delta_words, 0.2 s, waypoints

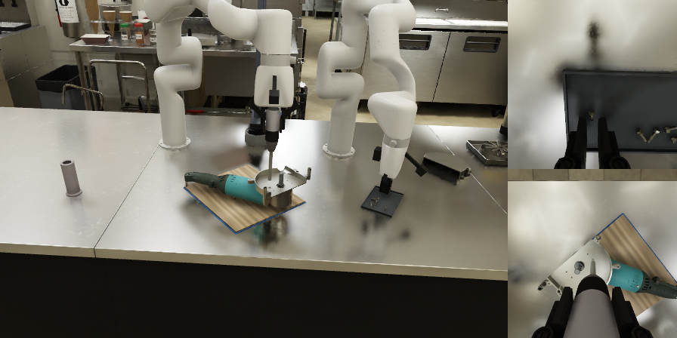R 60 390 967, 0 98 -18, -100 1 5, 38. L 445 638 1075, 0 100 0, -51 0 -86, 11. Camera 674, 1 48 88, 100 -3 0

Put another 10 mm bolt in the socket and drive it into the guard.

R up 1 close 38 L down 4 open 1
